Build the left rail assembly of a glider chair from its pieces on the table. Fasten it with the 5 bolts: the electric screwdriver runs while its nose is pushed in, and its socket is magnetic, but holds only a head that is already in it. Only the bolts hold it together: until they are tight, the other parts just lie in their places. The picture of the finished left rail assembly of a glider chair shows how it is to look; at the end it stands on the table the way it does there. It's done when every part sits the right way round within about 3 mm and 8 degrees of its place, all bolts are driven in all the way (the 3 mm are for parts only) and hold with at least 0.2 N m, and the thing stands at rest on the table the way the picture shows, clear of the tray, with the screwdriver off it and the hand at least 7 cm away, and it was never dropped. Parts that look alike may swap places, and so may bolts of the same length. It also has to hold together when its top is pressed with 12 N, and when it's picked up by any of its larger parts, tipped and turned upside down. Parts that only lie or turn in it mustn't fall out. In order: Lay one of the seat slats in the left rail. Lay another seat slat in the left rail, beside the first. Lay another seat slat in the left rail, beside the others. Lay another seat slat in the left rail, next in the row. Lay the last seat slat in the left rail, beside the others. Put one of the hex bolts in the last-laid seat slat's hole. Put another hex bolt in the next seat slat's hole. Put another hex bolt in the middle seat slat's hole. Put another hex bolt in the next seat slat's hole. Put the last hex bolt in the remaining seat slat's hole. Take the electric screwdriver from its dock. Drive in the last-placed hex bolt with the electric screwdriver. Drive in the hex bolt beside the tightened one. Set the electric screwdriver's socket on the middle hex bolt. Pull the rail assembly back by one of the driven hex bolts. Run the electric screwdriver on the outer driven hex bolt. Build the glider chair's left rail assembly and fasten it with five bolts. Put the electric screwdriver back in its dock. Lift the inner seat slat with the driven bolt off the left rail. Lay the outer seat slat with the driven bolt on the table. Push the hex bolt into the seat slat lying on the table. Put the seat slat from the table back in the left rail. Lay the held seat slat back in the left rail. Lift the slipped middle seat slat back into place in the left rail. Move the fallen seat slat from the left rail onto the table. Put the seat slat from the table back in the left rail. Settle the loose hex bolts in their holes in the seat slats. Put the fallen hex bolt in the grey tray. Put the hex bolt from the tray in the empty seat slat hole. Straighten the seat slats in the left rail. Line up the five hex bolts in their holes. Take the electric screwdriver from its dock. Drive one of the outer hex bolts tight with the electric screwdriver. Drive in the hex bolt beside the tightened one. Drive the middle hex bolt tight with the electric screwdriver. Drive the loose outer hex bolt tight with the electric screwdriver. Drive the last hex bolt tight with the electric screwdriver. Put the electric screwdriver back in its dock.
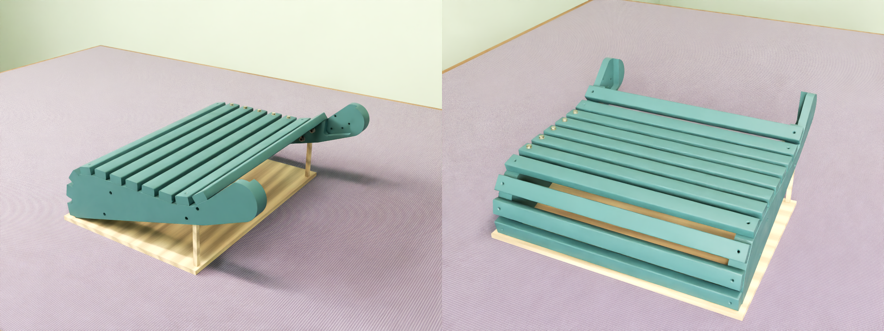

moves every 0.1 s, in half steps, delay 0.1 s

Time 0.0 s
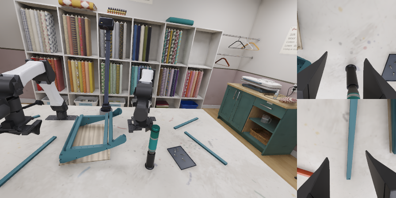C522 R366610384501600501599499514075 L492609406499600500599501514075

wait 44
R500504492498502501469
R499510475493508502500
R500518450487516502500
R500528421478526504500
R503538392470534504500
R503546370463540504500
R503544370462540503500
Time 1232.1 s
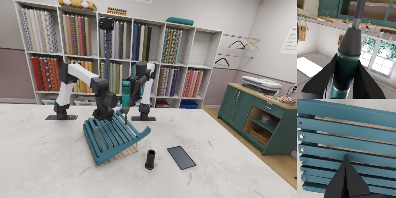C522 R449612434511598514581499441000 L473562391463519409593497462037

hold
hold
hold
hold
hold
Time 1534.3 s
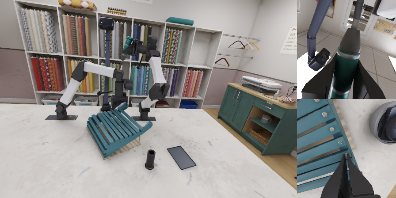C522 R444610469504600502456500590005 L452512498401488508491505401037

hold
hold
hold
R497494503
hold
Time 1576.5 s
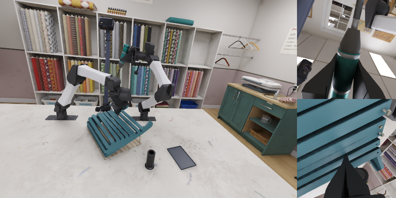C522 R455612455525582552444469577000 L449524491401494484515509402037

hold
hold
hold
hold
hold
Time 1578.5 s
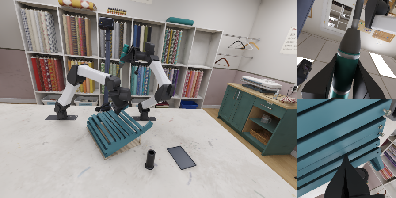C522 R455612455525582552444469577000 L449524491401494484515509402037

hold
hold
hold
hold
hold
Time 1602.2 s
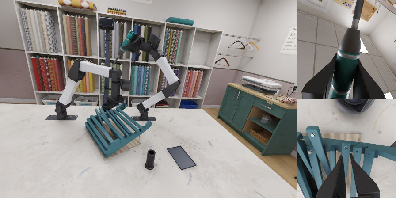C522 R441607468501600503562497579016 L455501469418476449545528415037

L539366445470464537500
L538374442466464532500
L534382441463464527500
L526396447464470523500
L512416460466482515500
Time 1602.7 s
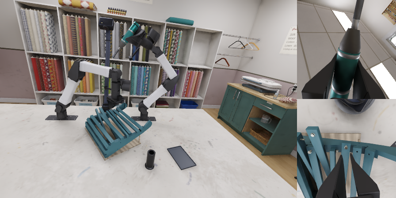C522 R441607468501600503562497579016 L460490453440465428570520431037

L497436468470490510500
L491444466472492509500
L498452451472488504500
L506458429471480500500
L518466405470474495500
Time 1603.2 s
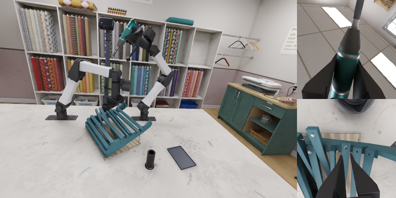C522 R441607468501600503562497579016 L460490442448464423581509442037

L523472388471472492500
L526478383472476490500
L532484384472478488500
L536492385473482486500
L546494395473484486500
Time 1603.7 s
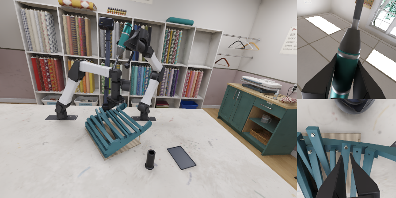C522 R441607468501600503562497579016 L464500419461472412592496460037

L556492402472486488500
L561492405472486488500
L565496407474488488500
L564504410475492486500
L565512413479494486500
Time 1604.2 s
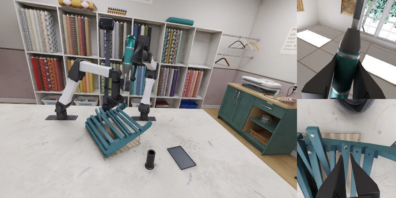C522 R441607468501600502562497579016 L474515398469483407595487470037

L570518417481496486500
L575524422483496487500
L578530427483498489500
L578536433484500489500
L578542440486502492500
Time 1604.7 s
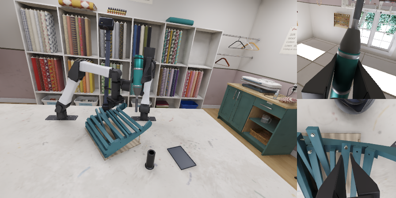C522 R441607468501600502562497579016 L488534382473497404595483474037

L579548444488504492500
L580552448487506494500
L578556456489506495500
L573560463488508497500
L559552469487508496500
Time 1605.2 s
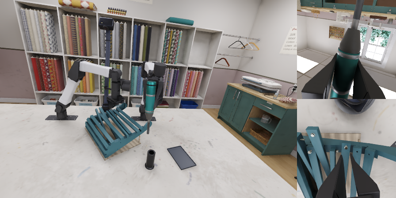C522 R441607468501600502562497579016 L503558374476512404596487474037

L542536477481510494500
L523506480475510493500
L509476482
L501446482
hold
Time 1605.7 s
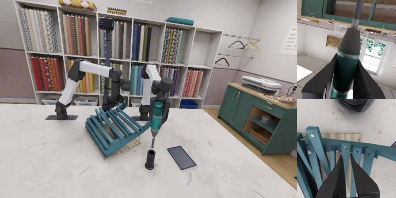C522 R441607468501600502562497579016 L510577373474521406596493472037

hold
hold
hold
hold
hold
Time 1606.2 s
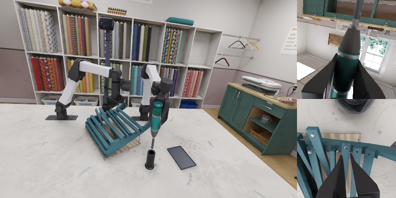C522 R441607468501600502562497579016 L509576372473518405595492471037

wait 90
L502430486469504493500
L502434486471502493500
L502440486472502496500
L505450485
L505460485
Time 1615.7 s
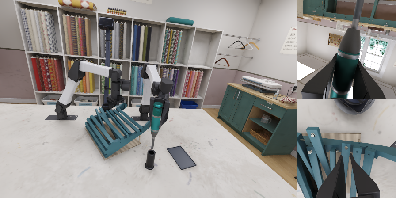C522 R441607468501600502562497579016 L509576372473518405595492471037

L505470485
L505478483
L505482483
L506488481
L506494479
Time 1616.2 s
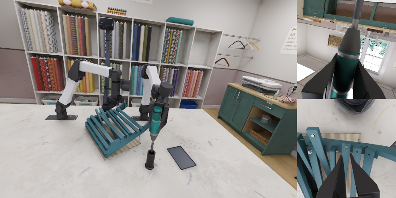C522 R441607468501600502562497579016 L509583372473520406595493471037

L506500479
L506502479
L506498479
L506486479
L507474477466502494500
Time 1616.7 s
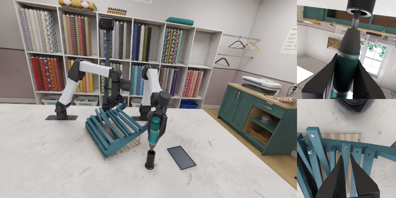C522 R441607468501600502562497579016 L509596373473522406596494471037

L506468479468502495500
L506474481474502496500
L504490487484502497500
L504496493490500499500
L502504501496500501500
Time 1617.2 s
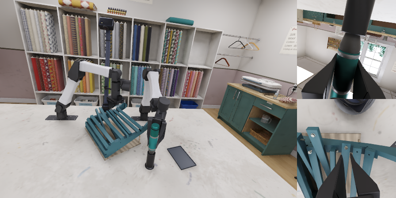C522 R441607468501600502562497579016 L510603372473520406596494471037

L501508502499500502500
L501514504501500502500
L501514504
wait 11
L501514504501500502525
L501516504
L501516504503500503500
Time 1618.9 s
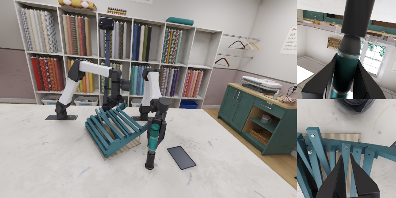C522 R441607468501600502562497579016 L510603372473520406596494471046

hold
L500514506
L500508515504500501500
L503502526
L507496542502502499500
L511492562
L515484575
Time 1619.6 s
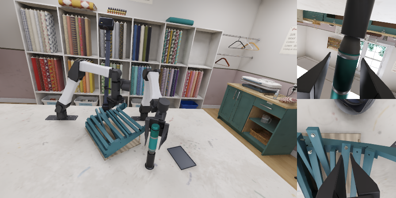C522 R441607468501600502562497579016 L510603373473521406596494471062

L514484579
L510490572
L505500560
L500510544
hold
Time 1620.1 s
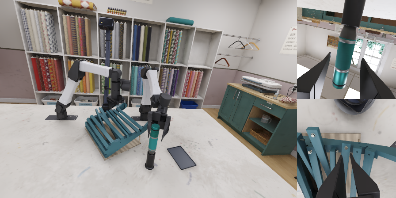C522 R441607468501600502562497579016 L513599383474519405596492472062

hold
hold
hold
hold
hold
hold
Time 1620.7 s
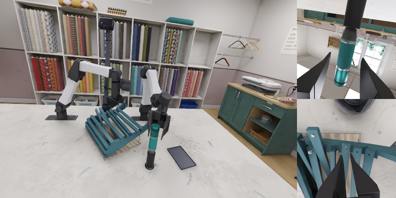C522 R441607468501600502562497579016 L513600385473520406595493471062

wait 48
R501484498496502493500
R505474491495504488500
R518458474494508479500
R534452448491514472506
R556466414488522471500
R577480379483530472500
R588488351479536471500
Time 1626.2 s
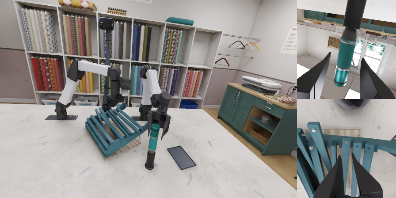C522 R443604464507600501565495576022 L513600386473520406595493471062

R585502339478538475500
R574518340478538481500
R557526356481534488500
R544530386485526494500
R534532418488518497500
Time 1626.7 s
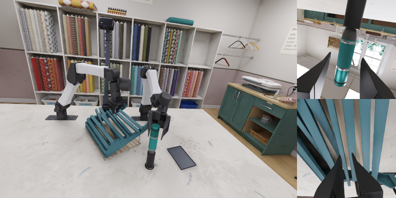C522 R454603440518598489578493562022 L513600386473520406596493471062

R525534449494512500500
R517532472
R513526483
hold
hold
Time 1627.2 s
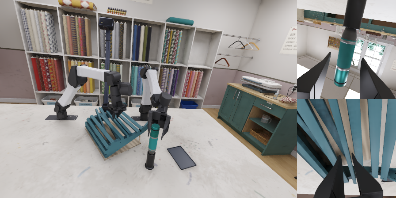C522 R456607433517597486581495559022 L513600386473520406596493471062

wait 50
R506516493499502502500
R504522499501500504500
R502528501502500507500
R502534501504500507500
R500538500503500509500
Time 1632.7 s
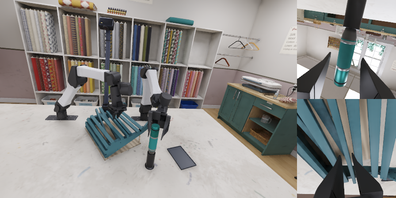C522 R456607433517597485581494559022 L513600386473520406596494471062

R501540498503500509500
R501538498503500509500
R500538500503500509500
R500536500
hold
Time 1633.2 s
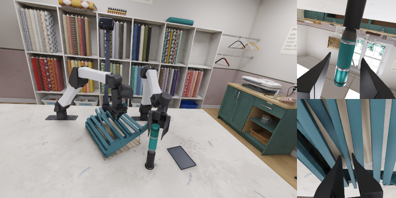C522 R456611433515598487581496559022 L513600386473520406596494471062

hold
R501522498503500505478
hold
hold
hold
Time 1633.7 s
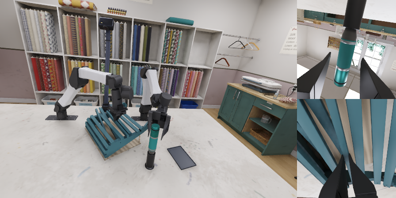C522 R456611433514598487581496559010 L513600386473520406596494471062

R500522500
hold
hold
hold
hold
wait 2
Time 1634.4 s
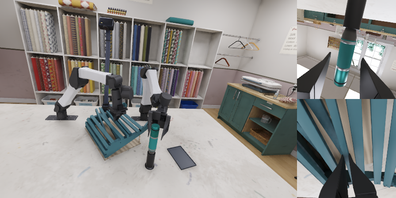C522 R456611433514598487581496559010 L513600386473520406596494471062

hold
hold
hold
hold
hold
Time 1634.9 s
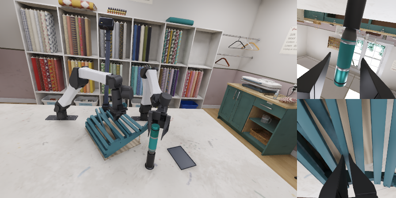C522 R456611433514598487581496559010 L513600386473520406596494471062

hold
hold
hold
hold
hold
hold
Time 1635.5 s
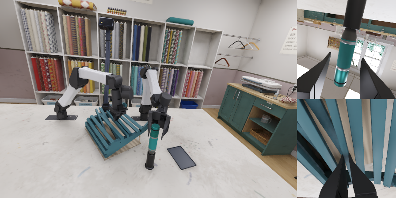C522 R456611433514598487581496559010 L513600386473520406596494471062

hold
hold
hold
hold
hold
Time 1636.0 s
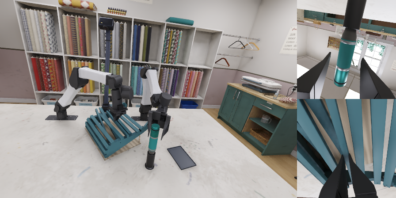C522 R456611433514598487581496559010 L513600386473520406596494471062

hold
hold
hold
hold
hold
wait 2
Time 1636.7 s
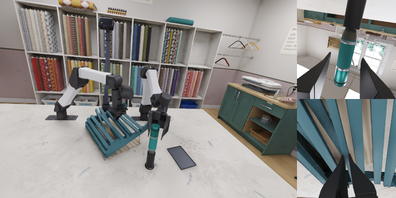C522 R456611433514598487581496559010 L513600386473520406596494471062

hold
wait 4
L497504510
hold
hold
hold
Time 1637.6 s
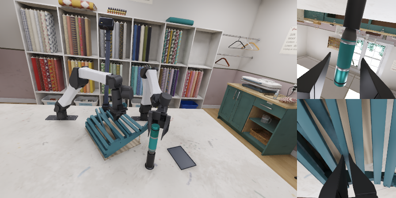C522 R456611433514598487581496559010 L513600386473520406596494471062

hold
hold
hold
hold
hold
hold
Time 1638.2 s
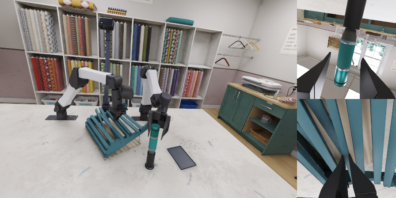C522 R456611433514598487581496559010 L513600386473520406596494471062

hold
hold
hold
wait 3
R500520500501500504514
R502508501501500502504
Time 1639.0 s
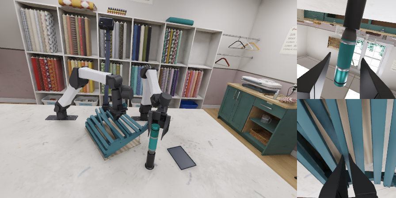C522 R456611433514598487581496559010 L513600386473520406596494471062

R502498501500500500500
R502496501
hold
hold
R502500499
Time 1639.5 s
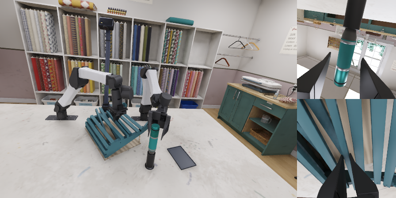C522 R456611433514598487581496559014 L513600386473520406596494471062

R502512499501500502500
R502522499503500505500
R502526501502500507500
R502528501
R502530501
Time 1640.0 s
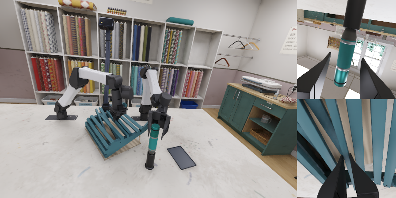C522 R456612433514598487581496559014 L513600386473520406596494471062

R501528498502500507500
hold
R501520498503500505486
hold
hold
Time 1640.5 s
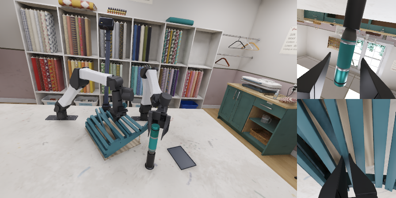C522 R456613433512598487581497559010 L513600386473520406596494471062

hold
hold
hold
hold
hold
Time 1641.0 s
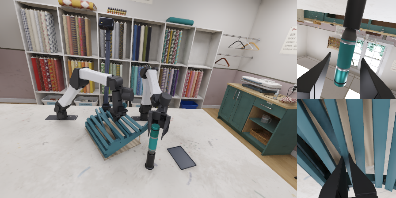C522 R456613433512598488581497559010 L513600386473520406596494471062

hold
hold
hold
hold
hold
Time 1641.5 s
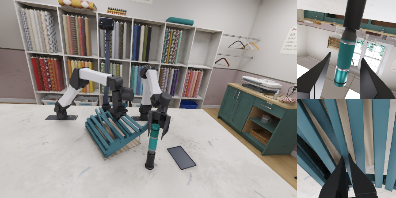C522 R456613433512598488581497559010 L513600386473520406596494471062

hold
hold
hold
hold
hold
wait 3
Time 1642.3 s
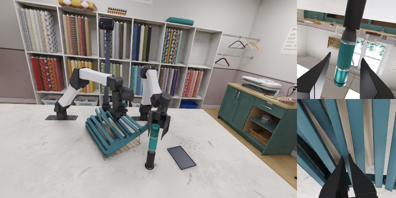C522 R456613433512598488581497559010 L513600386473520406596494471062

hold
hold
hold
hold
hold
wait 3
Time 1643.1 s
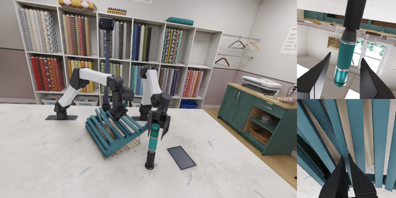C522 R456613433512598488581497559010 L513600386473520406596494471062

hold
hold
hold
hold
hold
